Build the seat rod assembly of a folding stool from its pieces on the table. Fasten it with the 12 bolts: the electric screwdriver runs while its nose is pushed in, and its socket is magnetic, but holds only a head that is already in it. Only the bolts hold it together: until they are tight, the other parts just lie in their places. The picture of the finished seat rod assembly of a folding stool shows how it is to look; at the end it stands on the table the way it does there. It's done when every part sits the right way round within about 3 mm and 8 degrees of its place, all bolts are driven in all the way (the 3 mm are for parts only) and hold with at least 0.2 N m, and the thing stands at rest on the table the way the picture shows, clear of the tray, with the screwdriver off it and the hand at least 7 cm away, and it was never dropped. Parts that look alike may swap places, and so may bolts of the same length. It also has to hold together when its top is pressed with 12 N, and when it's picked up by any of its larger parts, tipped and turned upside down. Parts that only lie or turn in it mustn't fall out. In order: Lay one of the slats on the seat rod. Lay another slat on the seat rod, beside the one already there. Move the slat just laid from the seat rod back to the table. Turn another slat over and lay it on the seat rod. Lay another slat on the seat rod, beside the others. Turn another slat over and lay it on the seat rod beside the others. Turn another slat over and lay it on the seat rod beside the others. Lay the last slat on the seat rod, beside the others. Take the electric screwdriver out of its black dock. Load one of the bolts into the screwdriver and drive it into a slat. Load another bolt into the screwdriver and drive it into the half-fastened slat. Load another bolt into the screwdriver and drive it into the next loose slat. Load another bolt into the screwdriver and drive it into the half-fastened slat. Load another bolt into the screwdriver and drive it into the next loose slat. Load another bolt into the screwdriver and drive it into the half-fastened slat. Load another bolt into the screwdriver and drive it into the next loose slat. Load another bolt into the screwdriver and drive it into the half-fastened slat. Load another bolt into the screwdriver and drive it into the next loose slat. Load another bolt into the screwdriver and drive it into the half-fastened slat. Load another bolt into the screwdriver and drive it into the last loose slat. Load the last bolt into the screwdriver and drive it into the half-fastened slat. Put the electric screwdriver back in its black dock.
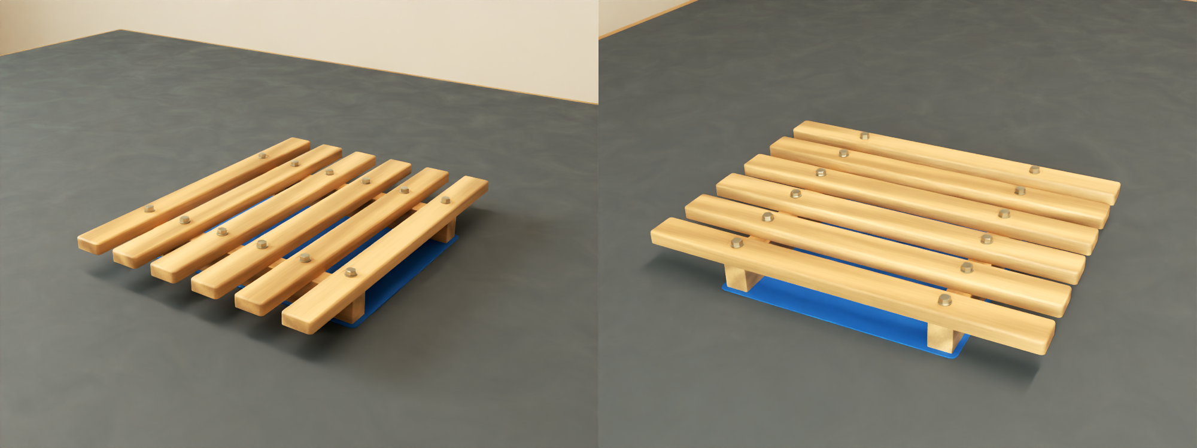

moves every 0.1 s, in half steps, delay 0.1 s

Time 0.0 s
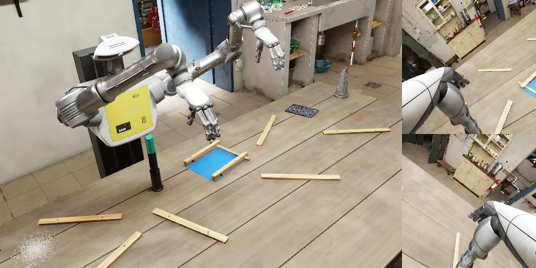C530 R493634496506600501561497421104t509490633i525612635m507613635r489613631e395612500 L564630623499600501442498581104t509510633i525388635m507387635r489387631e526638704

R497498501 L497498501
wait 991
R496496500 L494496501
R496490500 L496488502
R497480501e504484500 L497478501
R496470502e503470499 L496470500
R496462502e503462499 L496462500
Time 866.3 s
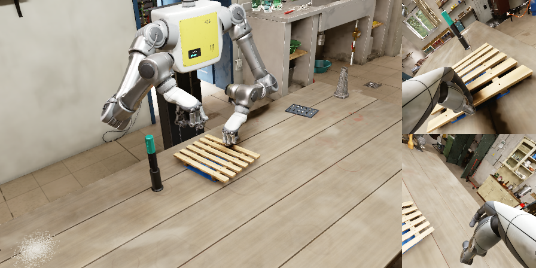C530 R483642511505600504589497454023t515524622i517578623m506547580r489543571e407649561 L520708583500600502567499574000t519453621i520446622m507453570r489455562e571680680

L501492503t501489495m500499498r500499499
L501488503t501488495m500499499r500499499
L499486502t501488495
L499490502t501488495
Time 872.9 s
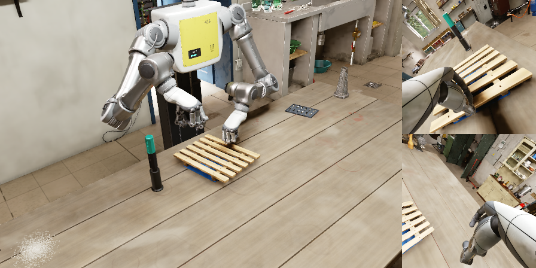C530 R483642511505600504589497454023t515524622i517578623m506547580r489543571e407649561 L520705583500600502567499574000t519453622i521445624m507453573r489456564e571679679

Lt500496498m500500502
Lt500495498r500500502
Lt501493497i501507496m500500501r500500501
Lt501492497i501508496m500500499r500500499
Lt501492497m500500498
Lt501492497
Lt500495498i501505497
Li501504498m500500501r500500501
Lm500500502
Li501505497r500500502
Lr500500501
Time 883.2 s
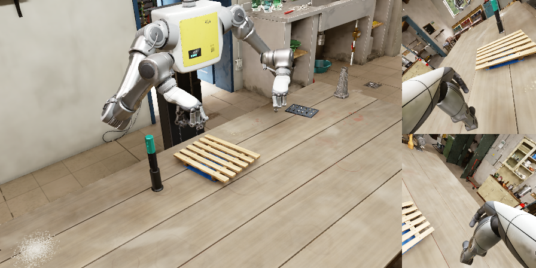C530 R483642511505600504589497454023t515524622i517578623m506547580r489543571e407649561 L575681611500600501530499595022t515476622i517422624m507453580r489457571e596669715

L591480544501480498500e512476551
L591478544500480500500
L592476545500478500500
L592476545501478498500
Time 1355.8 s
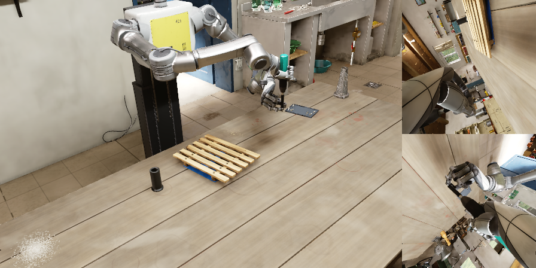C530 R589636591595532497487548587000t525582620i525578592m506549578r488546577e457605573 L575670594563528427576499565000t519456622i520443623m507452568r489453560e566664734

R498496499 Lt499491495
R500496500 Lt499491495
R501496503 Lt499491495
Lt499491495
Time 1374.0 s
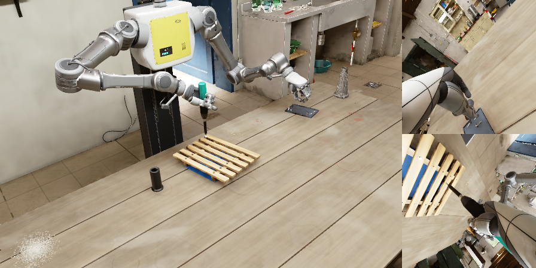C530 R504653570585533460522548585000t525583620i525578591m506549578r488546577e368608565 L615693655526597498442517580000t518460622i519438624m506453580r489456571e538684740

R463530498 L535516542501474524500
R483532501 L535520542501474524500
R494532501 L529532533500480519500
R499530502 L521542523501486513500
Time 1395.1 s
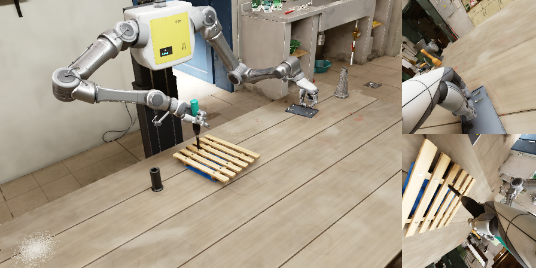C530 R494671569584533457525548584000t525583620i525578591m506549578r488546576e362618570 L625708669499600501420498560000t518460622i519438624m506453580r489456571e540683737

R502506501
R500508500
R500508500
hold
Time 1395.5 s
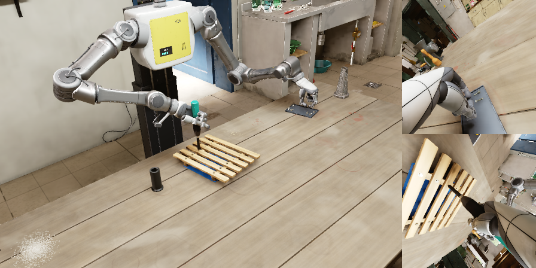C530 R495672569584534457524548584000t525583620i525578591m506549578r488546576e363619570 L625708669499600501420499560000t518460622i519438624m506453580r489456571e540683737

hold
hold
R497504501
hold
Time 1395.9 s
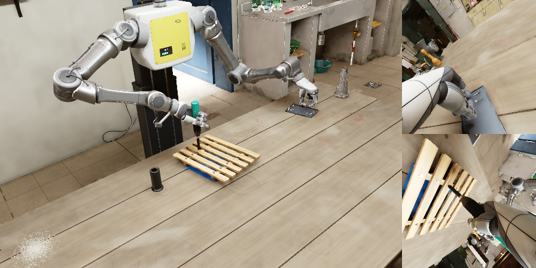C530 R495672569584534457524548585000t525583620i525578591m506549578r488546576e363619570 L625708669499600501420498560000t518460622i519438624m506453580r489456571e540683737

hold
hold
R497504501
hold
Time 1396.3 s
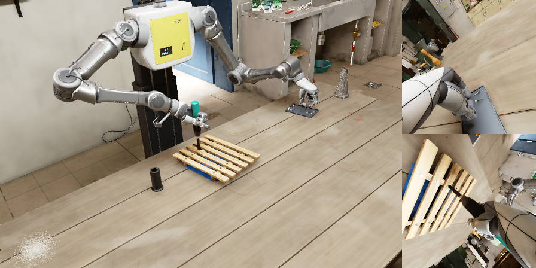C530 R495673568584534457524548585000t525583620i525578591m506549578r488546576e363619570 L625708669499600501420498560000t518460622i519438624m506453580r489456571e540683737

R496506502
hold
R499504502
hold
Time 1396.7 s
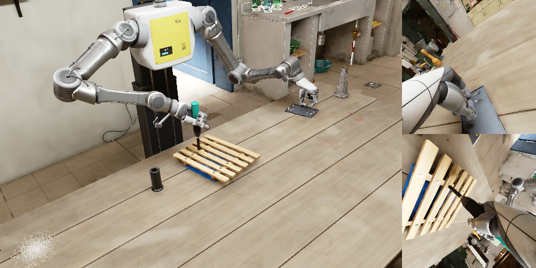C530 R495673569584534457524548585000t525583620i525578591m506549578r488546576e363619570 L625708669499600501420499560000t518460622i519438624m506453580r489456571e540683737

R497504501
R497506501
hold
hold
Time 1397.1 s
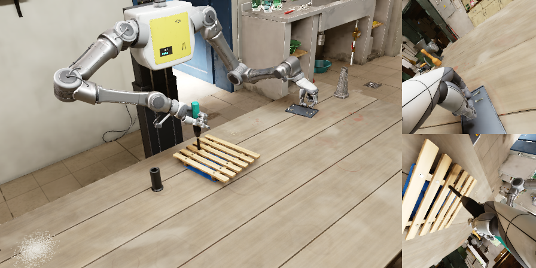C530 R495673569584534457524548585000t525583620i525578591m506549578r488546576e363619570 L625708669499600501420499560000t518460622i519438624m506453580r489456571e540683737

hold
R496506502
hold
hold
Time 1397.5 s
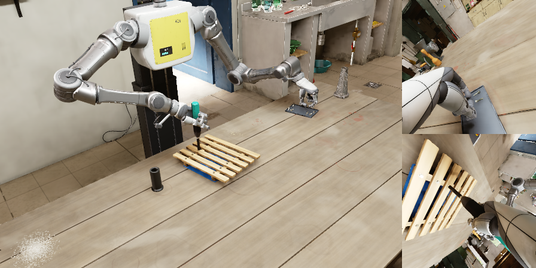C530 R495674569584534457524548585000t525583620i525578591m506549578r488546576e363619570 L625708669499600501420498560000t518460622i519438624m506453580r489456571e540683737

hold
R497506501
hold
hold
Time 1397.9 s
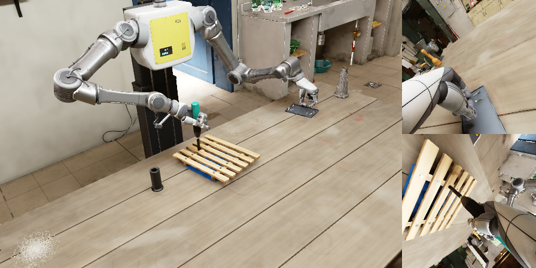C530 R495674569584534457524548585000t525583620i525578591m506549578r488546576e363619570 L625708669499600501420499560000t518460622i519438624m506453580r489456571e540683737

R497506501
hold
R497506501
Rr500500496
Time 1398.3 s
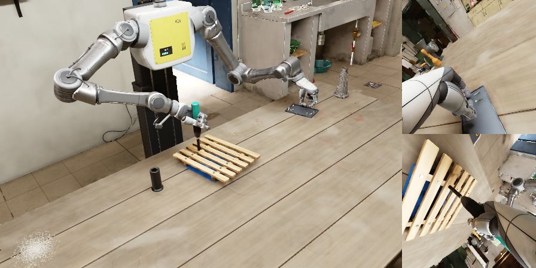C530 R495674569584534457524548585000t525583620i525578591m506549578r488546576e363620570 L625708669499600501420499560000t518460622i519438624m506453580r489456571e540683737

R497506501
R497508501
L497502498500502500500
L494510494500506500500
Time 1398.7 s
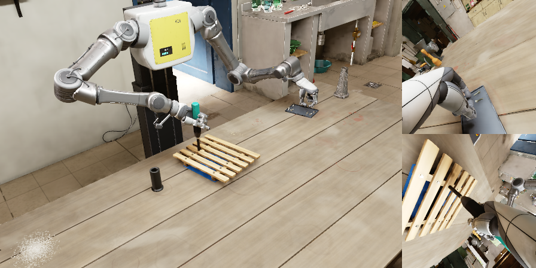C530 R495674569584534457524548585000t525583620i525578591m506549578r488546576e363620570 L625708669499600501420499560000t518460622i519438624m506453580r489456571e540683737

L495516490499510502500
L494520487500512500500
L495518490498510499500
L496514495
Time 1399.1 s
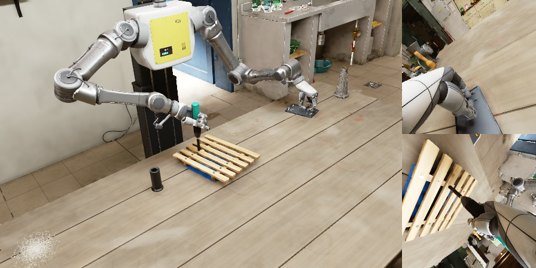C530 R495674569583535457524548585000t525583620i525578591m506549578r488546576e363620570 L624712666499600502425498566000t518460622i519438624m506453580r489456571e540683737

L497512501
L499510502500500500500
L500506500
L498506499
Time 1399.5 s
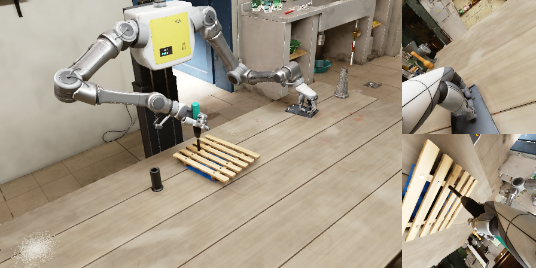C530 R495674569584534457524548585000t525582620i525578591m506549578r487546576e363620570 L624714666499600501425498566000t518460622i519438624m506453580r489456571e539684738

L498506499
L499504502
L499502502
hold
Lt500497499i500503499m500500499
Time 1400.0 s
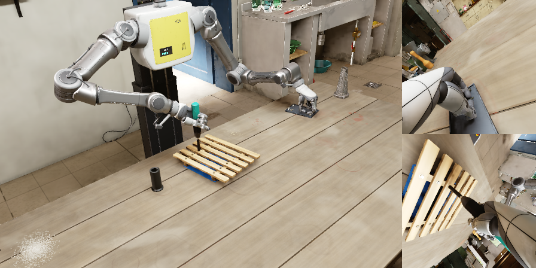C530 R495674569584534457524548585000t525583620i525578591m506549578r488546576e363620570 L624716665499600501425499566000t518460622i519438624m506453580r489456571e539684737

R497502501 Lt500494498i501506497m500500497r500500497
R498498503 Lt501491497i502509496m500500496
R498494503498498499500 Lt500492498i501508497m500500496r500500497
R497492505498496499500 Lt500495498i501505498m500500497r500500497
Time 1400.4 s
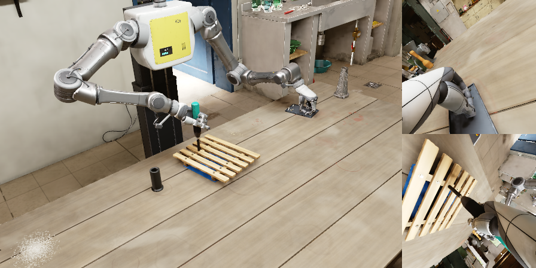C530 R495674569584534457524548585000t525583620i525578591m506549578r487546576e363620570 L623716665499600501425499566000t519456621i520442622m507453577r489456568e539684737

R497492505498494499500 Lt500494498i501506498m500500497r500500497
R499490502 Lt500492497i501507497m500500497r500500497
R499490502 L499498502t501493497m500500497r500499497
R500490504 L498494503t501492497m500500497r500499497
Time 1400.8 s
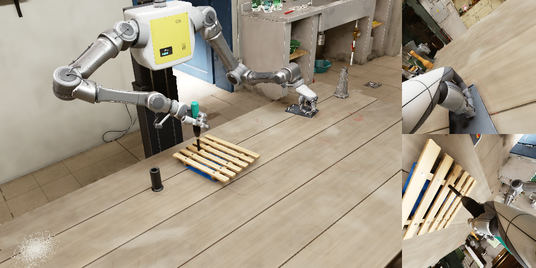C530 R495673569585533459522548585000t525583620i525578591m506549578r488546576e363617569 L624716665499600501425499566000t519456621i520443622m507453573r489456565e539684737

R498492506 L499490502t500492497m500500497r500499497
R497494505 L499482502t500492497m500499497
R496494502 L499474502t500492497r500499498
R499492502 L499468502t500493497
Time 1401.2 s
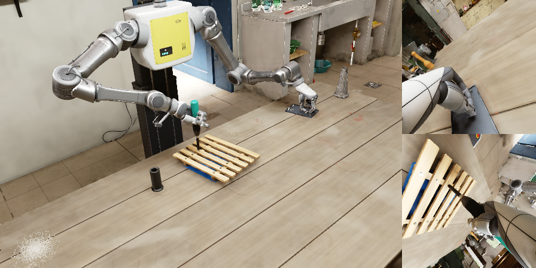C530 R495672569585533459522548585000t525583620i525578591m506549578r488546576e363616569 L623713665499600501425499566000t519456622i520443622m507453569r489455562e539684738

R501492503 L502470501t500493497m500499499r500498499
L502480501t500493497
Lt500493497
R499498502 Lt500493497
